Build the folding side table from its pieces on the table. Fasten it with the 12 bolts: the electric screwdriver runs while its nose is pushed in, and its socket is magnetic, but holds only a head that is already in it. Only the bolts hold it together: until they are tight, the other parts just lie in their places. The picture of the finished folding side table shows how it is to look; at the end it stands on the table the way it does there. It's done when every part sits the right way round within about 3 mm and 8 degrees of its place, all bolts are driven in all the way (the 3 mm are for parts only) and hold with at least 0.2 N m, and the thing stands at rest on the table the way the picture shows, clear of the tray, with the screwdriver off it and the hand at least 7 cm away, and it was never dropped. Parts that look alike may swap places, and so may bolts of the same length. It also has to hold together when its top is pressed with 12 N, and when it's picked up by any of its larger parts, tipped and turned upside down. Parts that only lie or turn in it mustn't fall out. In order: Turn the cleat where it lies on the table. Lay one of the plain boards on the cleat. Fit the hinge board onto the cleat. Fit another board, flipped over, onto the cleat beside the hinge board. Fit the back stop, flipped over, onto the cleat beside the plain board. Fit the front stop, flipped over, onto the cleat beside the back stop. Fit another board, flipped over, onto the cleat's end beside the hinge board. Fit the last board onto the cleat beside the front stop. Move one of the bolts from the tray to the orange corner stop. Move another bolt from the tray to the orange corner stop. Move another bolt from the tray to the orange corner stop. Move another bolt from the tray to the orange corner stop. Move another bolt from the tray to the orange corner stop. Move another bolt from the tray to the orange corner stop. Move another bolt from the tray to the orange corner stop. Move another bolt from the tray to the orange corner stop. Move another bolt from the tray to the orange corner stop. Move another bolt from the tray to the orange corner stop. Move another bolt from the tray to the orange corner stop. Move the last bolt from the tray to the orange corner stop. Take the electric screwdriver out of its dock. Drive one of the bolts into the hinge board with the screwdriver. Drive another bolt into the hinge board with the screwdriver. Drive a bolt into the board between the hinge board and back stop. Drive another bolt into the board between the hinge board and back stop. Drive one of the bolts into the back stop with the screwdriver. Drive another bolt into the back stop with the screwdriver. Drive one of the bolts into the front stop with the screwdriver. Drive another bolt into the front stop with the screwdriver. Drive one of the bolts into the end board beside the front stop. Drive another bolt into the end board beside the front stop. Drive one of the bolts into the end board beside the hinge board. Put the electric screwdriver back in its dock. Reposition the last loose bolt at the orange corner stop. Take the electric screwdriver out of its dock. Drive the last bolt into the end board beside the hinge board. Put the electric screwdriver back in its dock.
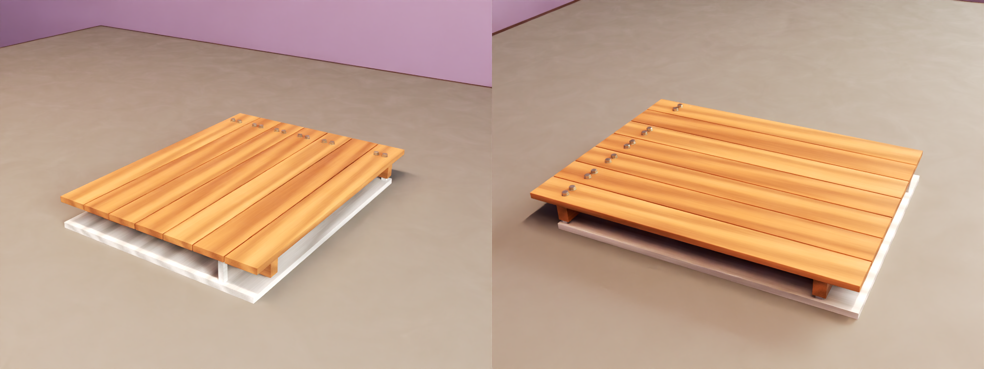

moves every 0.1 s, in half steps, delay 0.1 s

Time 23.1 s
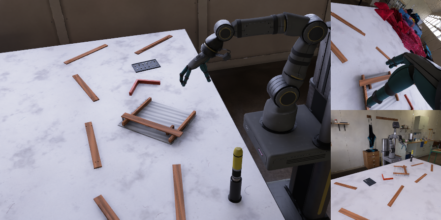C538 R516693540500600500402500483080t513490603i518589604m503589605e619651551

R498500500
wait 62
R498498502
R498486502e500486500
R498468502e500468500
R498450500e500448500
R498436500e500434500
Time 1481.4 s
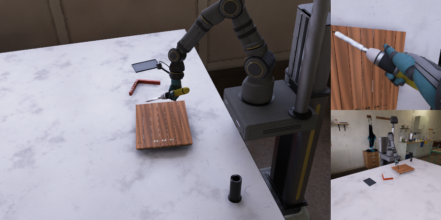C538 R489741572455559433551579535000t557580565i518526564m504524553e555637584

R545464389484512471500
R545464391484512471500
R543464391486512471500
R543466391488510471500
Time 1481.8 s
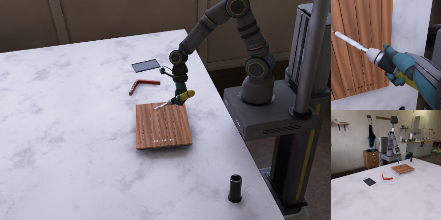C538 R496736555459560431564573525000t557580565i518526564m504524553e558634578

R543468391488508469500
R541468391490508469500e505496484
R541468391490508469500
R541468391492508468500
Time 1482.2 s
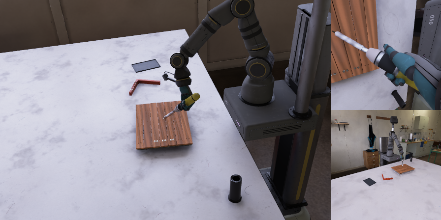C538 R503731538465562430576563517000t557580565i518526564m504524553e560633575

R541468393492506468500
R539470397494506468500
R536472403496504470500
R530480418496504472500
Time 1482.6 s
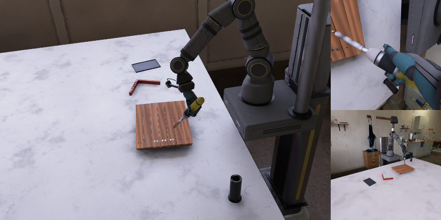C538 R508727523472564429585552513000t557580565i518526564m504524553e559633573

R524494436497502478500
R517508459499502486500
R509514479
R505512492
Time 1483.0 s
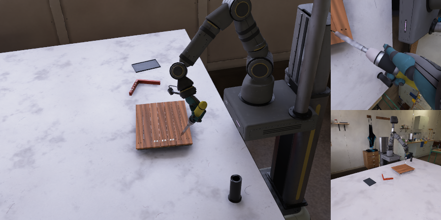C538 R512727513478566428590542511000t557580565i518526564m504524553e556635571

hold
hold
hold
hold
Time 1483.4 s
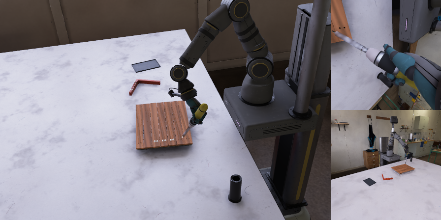C538 R513728513478566428590542511000t557580565i518526564m504524553e554635571

hold
hold
hold
hold
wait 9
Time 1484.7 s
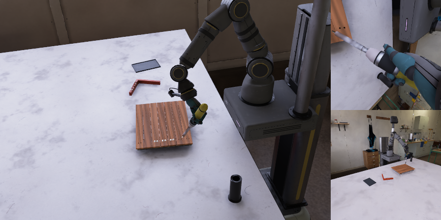C538 R513728513478566428590542511000t557580565i518526564m504524553e554635571

hold
hold
hold
hold
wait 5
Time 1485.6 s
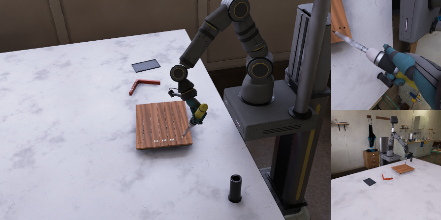C538 R513728513478566428590542511000t557580565i518526564m504524553e554635571

hold
hold
hold
hold
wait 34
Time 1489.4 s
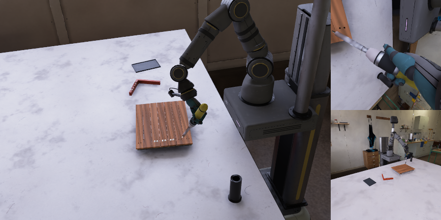C538 R513728513478566428590542511000t557580565i518526564m504524553e554635571

hold
hold
hold
hold
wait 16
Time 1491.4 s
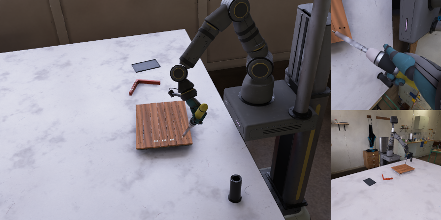C538 R513728513478566428590542511000t557580565i518526564m504524553e554635571

hold
hold
hold
hold
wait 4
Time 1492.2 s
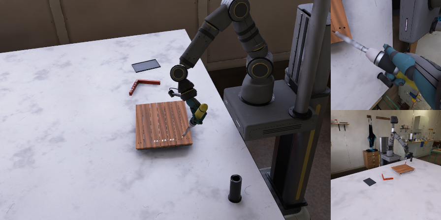C538 R513728513478566428590542511000t557580565i518526564m504524553e554635571

hold
hold
hold
hold
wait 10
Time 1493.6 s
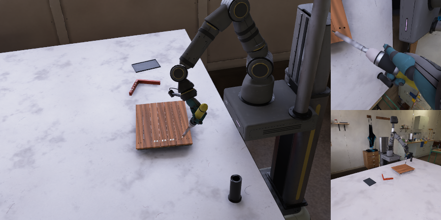C538 R513728513478566428590542511000t557580565i518526564m504524553e554635571

hold
hold
hold
hold
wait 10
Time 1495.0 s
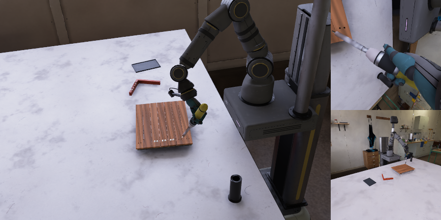C538 R513728513478566428590542511000t557580565i518526564m504524553e554635571

hold
R498500502
R494504504
R489510509
R489510509
R492510507
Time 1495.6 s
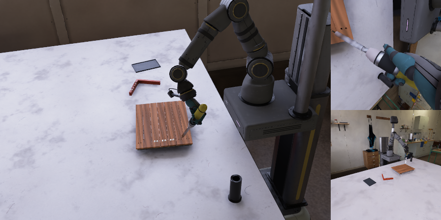C538 R512729513478566428590542511000t557580565i518526564m504524553e553636571

R496506504
R498504502
R500502500
R502502498
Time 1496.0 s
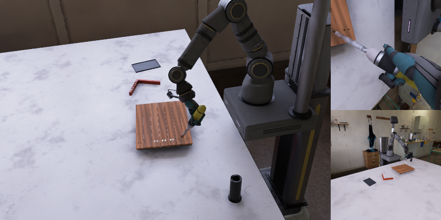C538 R511730514478566428590542511000t557580565i518526564m504524553e552637572

hold
R504500498
hold
R504500498
